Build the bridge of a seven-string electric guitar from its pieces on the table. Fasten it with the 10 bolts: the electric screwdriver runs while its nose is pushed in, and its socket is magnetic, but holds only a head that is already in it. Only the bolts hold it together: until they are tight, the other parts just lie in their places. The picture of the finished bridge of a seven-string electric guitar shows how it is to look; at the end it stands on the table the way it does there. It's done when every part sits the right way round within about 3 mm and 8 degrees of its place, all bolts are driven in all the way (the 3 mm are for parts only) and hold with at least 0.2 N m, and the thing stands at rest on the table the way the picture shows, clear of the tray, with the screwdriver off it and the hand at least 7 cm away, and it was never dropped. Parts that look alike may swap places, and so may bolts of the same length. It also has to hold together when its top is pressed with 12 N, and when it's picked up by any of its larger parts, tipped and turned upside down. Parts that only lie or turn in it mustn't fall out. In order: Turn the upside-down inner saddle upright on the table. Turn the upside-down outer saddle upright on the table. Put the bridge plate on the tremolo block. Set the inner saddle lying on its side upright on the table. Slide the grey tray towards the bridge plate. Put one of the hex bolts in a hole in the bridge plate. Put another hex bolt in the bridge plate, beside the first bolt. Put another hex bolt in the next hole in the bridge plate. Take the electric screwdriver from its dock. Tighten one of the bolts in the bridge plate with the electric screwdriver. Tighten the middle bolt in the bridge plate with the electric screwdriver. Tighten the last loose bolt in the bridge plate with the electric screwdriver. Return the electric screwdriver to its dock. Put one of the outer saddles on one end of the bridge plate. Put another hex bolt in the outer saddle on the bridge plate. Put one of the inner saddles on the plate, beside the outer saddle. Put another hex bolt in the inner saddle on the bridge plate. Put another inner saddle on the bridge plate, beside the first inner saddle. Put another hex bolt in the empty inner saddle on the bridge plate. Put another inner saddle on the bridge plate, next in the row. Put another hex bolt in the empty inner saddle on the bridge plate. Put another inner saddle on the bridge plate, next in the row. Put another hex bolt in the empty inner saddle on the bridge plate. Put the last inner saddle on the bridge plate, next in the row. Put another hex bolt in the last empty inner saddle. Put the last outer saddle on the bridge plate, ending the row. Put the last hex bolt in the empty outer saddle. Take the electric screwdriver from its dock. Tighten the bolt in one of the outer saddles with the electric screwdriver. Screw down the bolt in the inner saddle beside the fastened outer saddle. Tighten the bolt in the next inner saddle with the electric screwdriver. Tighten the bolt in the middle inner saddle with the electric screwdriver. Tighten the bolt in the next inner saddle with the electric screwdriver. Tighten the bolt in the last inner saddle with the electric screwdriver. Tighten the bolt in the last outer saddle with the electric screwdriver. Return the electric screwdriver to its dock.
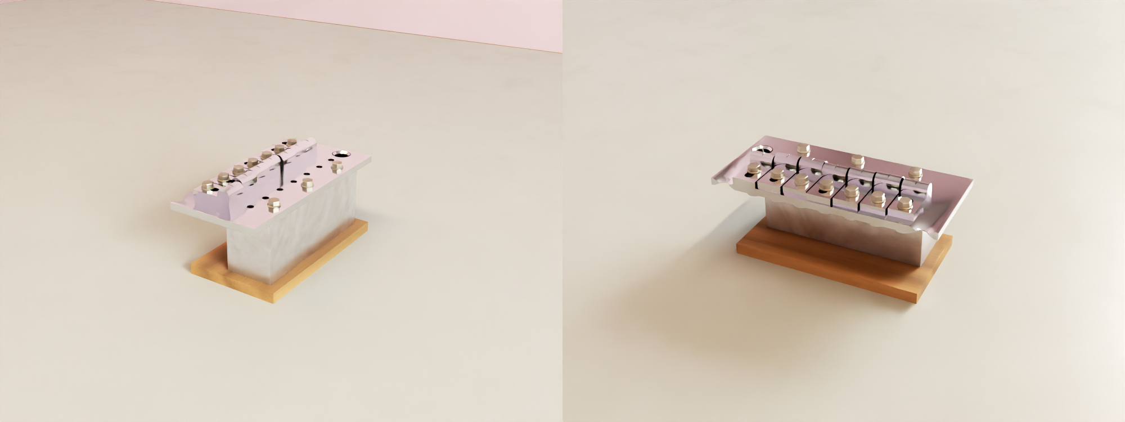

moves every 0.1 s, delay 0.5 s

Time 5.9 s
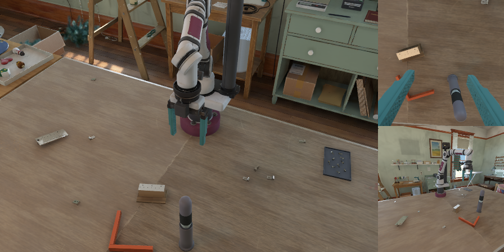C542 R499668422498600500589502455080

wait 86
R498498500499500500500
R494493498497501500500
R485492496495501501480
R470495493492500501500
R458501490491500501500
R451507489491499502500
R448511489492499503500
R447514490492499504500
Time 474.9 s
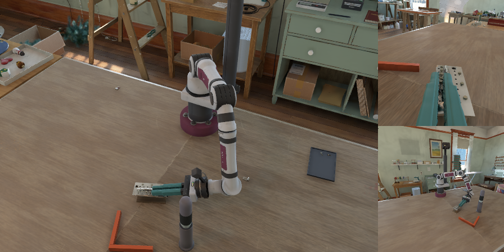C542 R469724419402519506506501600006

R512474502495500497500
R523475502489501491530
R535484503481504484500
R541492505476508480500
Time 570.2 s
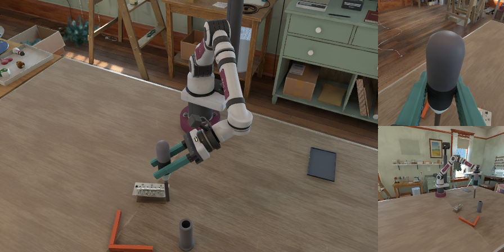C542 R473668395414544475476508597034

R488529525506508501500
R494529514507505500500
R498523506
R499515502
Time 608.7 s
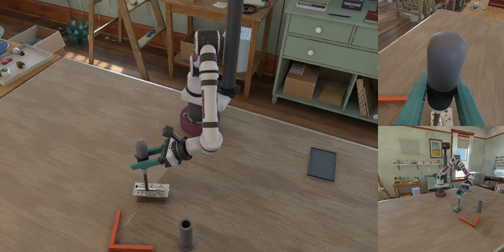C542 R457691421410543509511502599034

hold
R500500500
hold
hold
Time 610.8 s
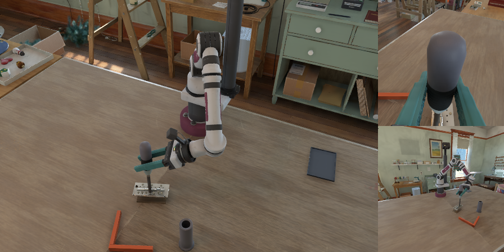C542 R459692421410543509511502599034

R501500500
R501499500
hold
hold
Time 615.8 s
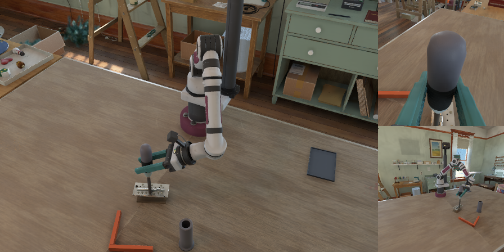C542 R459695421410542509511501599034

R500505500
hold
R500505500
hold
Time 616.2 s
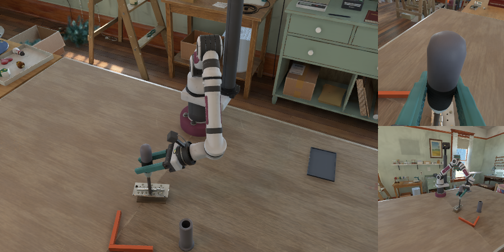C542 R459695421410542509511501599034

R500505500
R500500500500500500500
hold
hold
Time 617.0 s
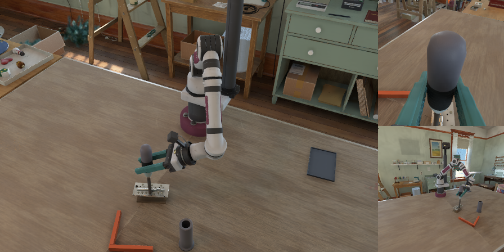C542 R459694420410542509510501599034

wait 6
R500501501499500499500
R500500500
R500498500
R500495500
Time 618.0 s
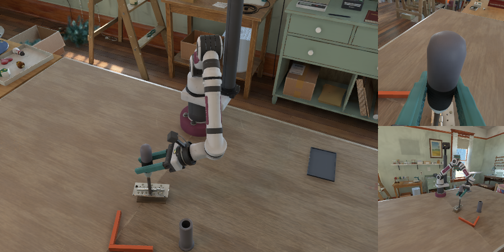C542 R459695420410542509511501599034

R500492500
R503489499
R505492500
R506496499
R506500499
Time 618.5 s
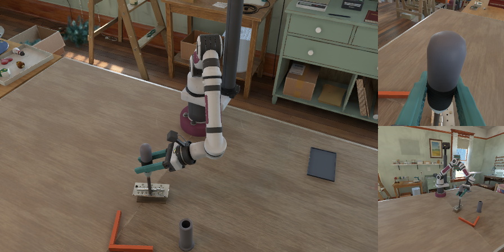C542 R459694421410542509511501599034

R505502499
R503502499
hold
R500500500
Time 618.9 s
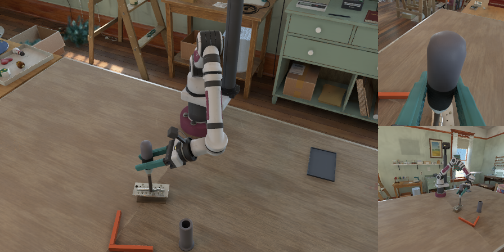C542 R460691421410543509510502599034

R500500500
hold
hold
hold
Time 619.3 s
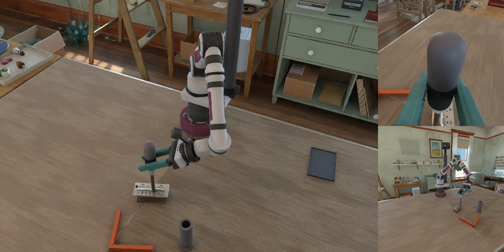C542 R462691420410543509511502599034

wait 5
R500501501
R501502501
hold
R500501500
R500501500
R501502501
hold
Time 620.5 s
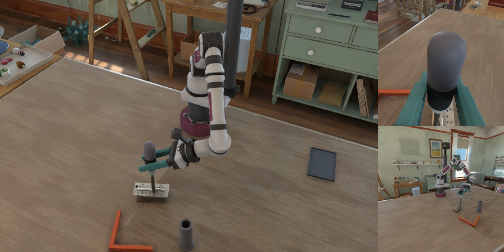C542 R462692420410543509511502599034

R501502501
R501502501
hold
R500501500
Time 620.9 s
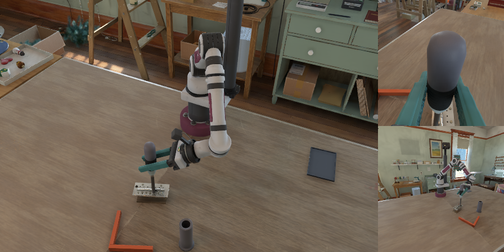C542 R462692420410543509511502599034

R500500500
hold
hold
hold
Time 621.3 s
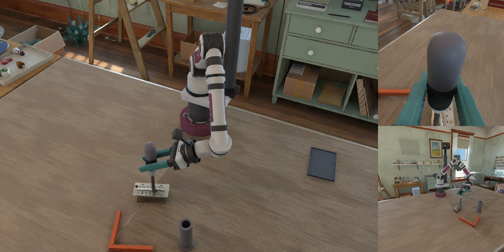C542 R462693421410542509510502599034

hold
hold
hold
hold
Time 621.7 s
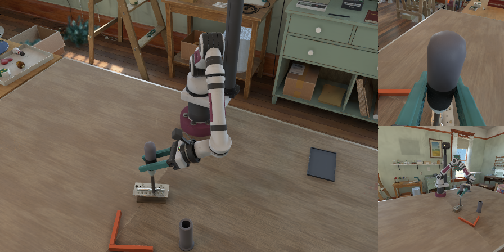C542 R462692420410542509511502599034

hold
hold
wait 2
R501502500
R502503500
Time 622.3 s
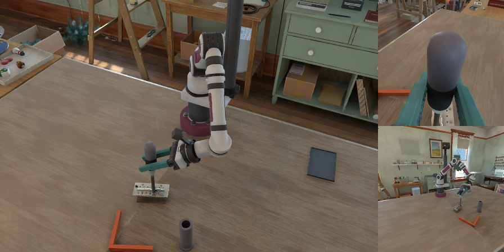C542 R462692420410542509511502599034

R502503501
R501504501
R501504500
R501504500
R501504500
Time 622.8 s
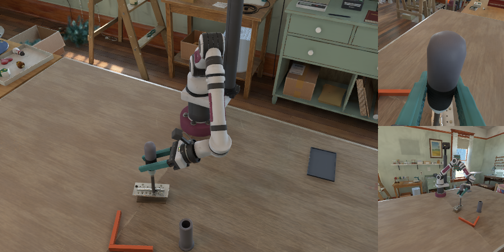C542 R462692420410542509511502599034

R501505501
hold
R500506501
hold
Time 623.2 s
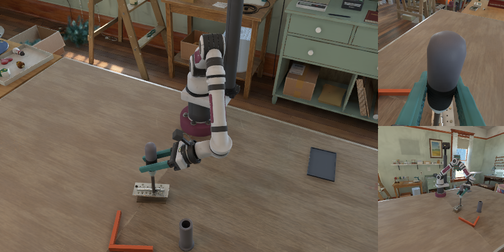C542 R463693420410542509510502599034

hold
hold
hold
hold
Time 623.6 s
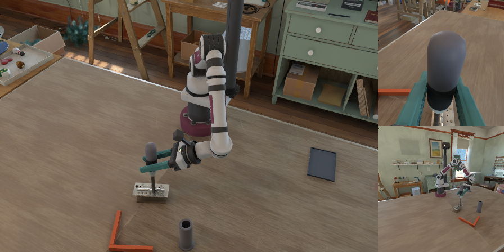C542 R463693421409541509510502599034

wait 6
R501505501
R501502501
R501499500
R500497500
R500497501
R500498501
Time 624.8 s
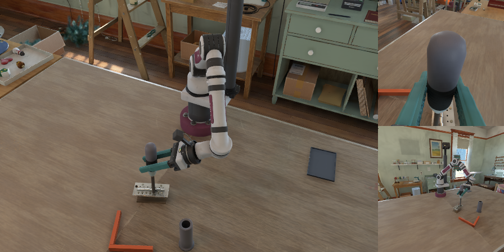C542 R463693420409541509510502599034

hold
hold
hold
hold
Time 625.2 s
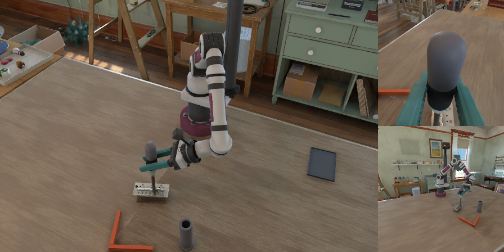C542 R463692421410543509511502599034

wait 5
R498499498501500498500
R494500496502500496500
R492501496502500495500
R493501496503500495500
R494502496503500495500
R494502497502500495500
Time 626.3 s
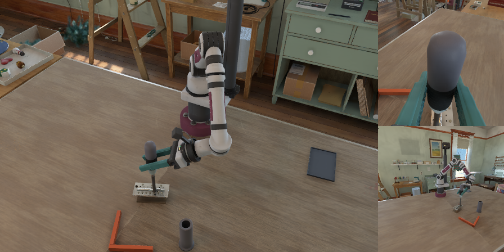C542 R463692421410543509511502599034

R496502498
R499501499500499499500
R500502500
R501503500
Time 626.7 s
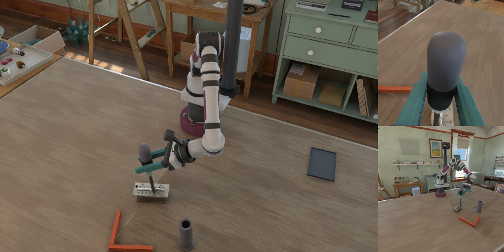C542 R459693419414549511511496599034

R501503500
R500504500
R500504501
R501504501
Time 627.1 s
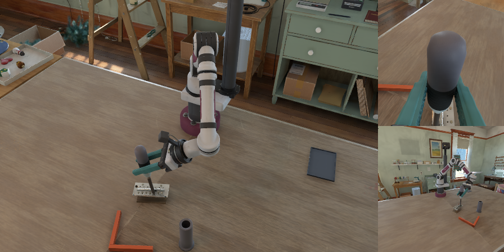C542 R458694418416552511510495599034

hold
R501504500
R502503501499501501500
R504503503498501503500
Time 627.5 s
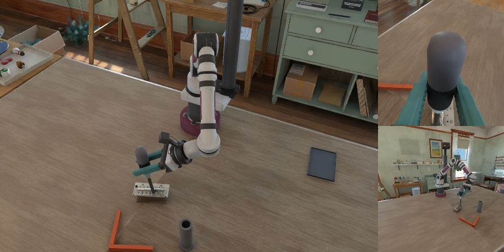C542 R458694418416553511510494599034

R506502504497500505500
R507502504497500505500
R506503503497500505500
R505503503497500505500
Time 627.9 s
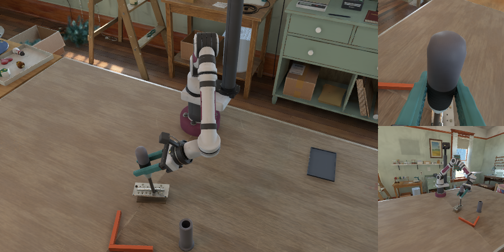C542 R458695418416552512510494599034

R503503503498501504500
R501504502
hold
hold
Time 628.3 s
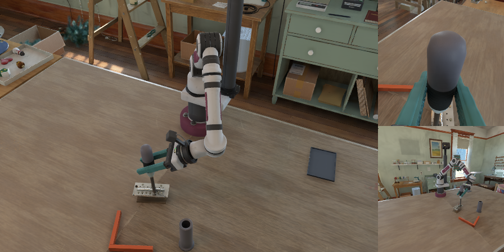C542 R461694420412547510510499599034

hold
hold
hold
hold
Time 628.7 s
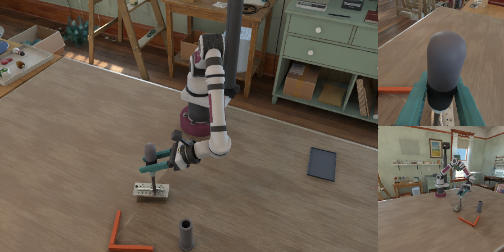C542 R463694420410544509511501599034

hold
hold
R499502501
R499500501
R499497500
R500495500
R500496501
R500497500
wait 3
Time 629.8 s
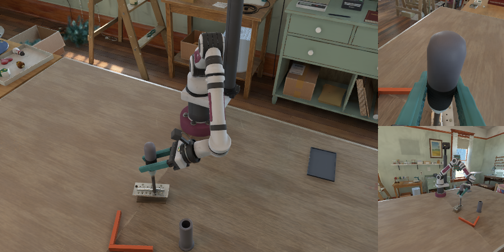C542 R462693420411544509511501599034

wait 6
R503499501499500502500
R507499501499500505500
R508500501499500506500
R507500502499500506500
R507500501500500506500
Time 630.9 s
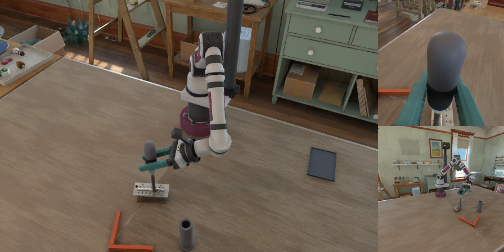C542 R462692420410543509511501599034

R506500501500500505500
R504501501499500503500
hold
R500502500
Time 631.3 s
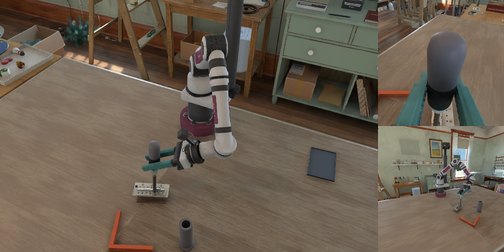C542 R465692421407537508511504599034

R500503500
R500504499
R499504499
hold
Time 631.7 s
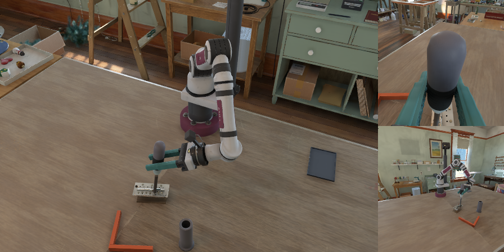C542 R468692421405531508510505599034

R499503500
hold
R499504500500500499500
R497504500500500497500
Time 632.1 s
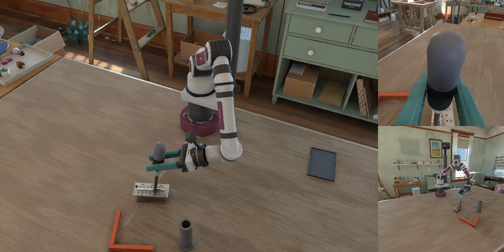C542 R468693421405531508510505599034

R495503499500500494500
R493504499501500493500
R492504499501500493500
R493504499501500494500
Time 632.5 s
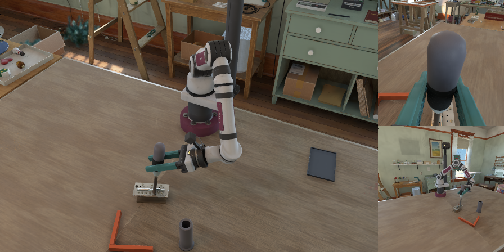C542 R467693421405530508510505599034

R494504499500500494500
R496503499500500496500
hold
hold
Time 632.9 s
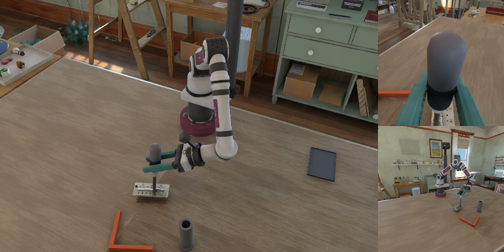C542 R465694421407537509510503599034

hold
hold
hold
R500502500
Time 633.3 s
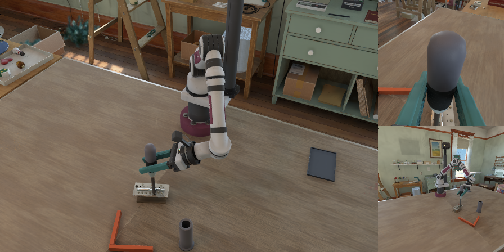C542 R462694420410543509511501599034

hold
R500503500
hold
hold
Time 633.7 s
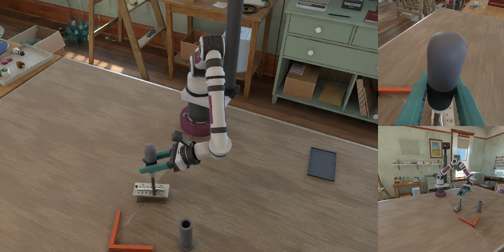C542 R462694420410543509510501599034

hold
hold
R500503500
hold
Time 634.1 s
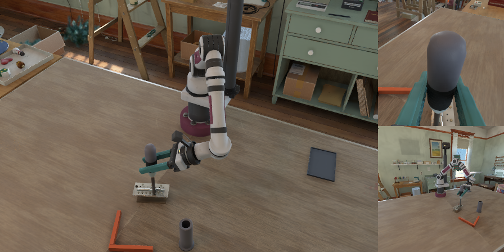C542 R462694420410543509510501599034

R499503500
hold
R500503500
hold
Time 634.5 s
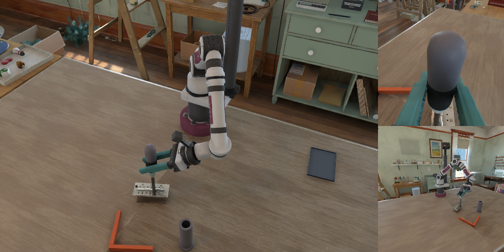C542 R462695420410543509510501599034

R500504500
hold
R500504499
hold
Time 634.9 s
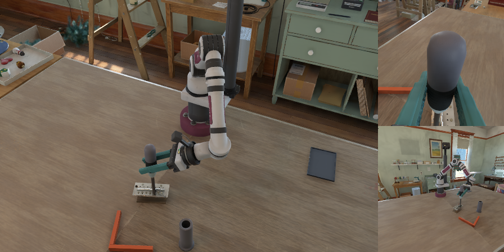C542 R462695420410543509511501599034

hold
R499504500
hold
R499504501
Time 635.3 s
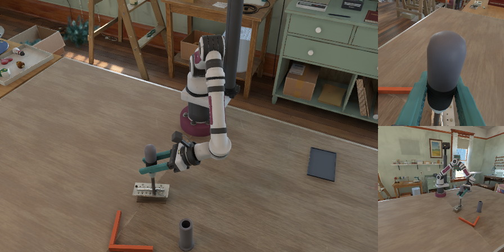C542 R462695420410543509510501599034

hold
hold
hold
R500505500
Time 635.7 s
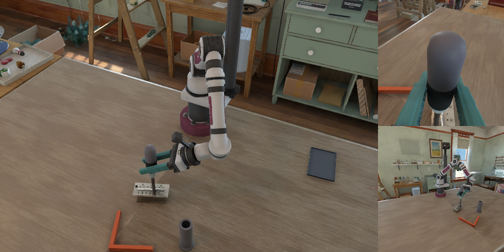C542 R462695420410543509510501599034

hold
R500500500
hold
hold
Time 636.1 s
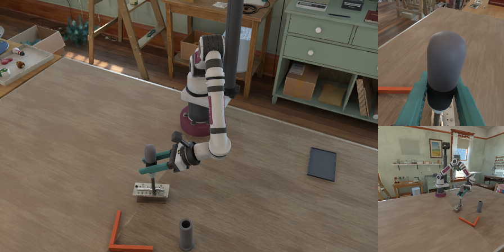C542 R462695420410543509510501599034

hold
hold
hold
hold
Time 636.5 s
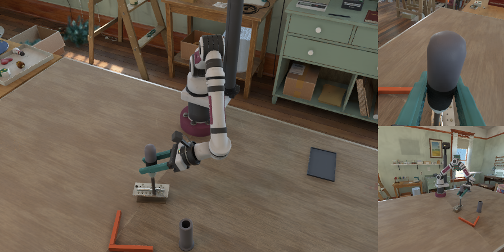C542 R462695420410543509510501599034

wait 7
R499500500
R499498500
R500496500
R501493500
R502490500
R505491500
R508495499
R508499499
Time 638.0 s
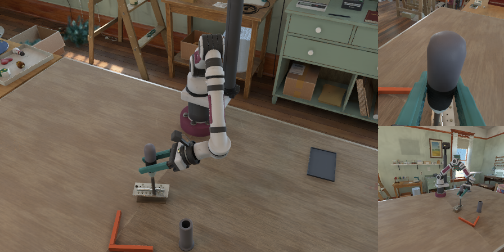C542 R462694420410543509511501599034

R506502500
R504502500
R502502500
hold
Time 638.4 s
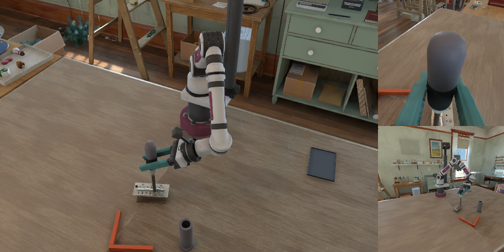C542 R463691420410543509510502599034

hold
hold
hold
hold
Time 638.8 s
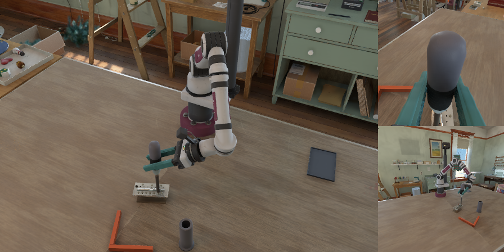C542 R466692420410543509510502599034

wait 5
R502499501499500501500
R505498503499500504500
R507498503498500505500
R506499503498500505500
R506500503498500505500
R506500502498500505500
R504501502498500504500
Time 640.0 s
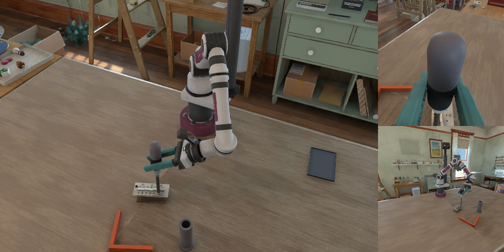C542 R466692420410543509511502599034

R502501501
R501502500
R500502500
R500503500
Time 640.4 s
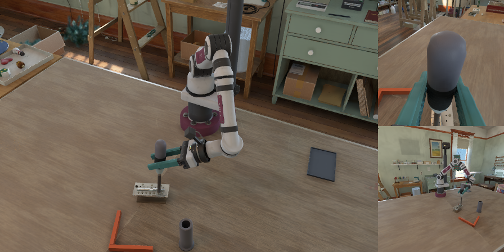C542 R469692422407536507510506599034

R500503499
R499504499
R499504500
R499504500
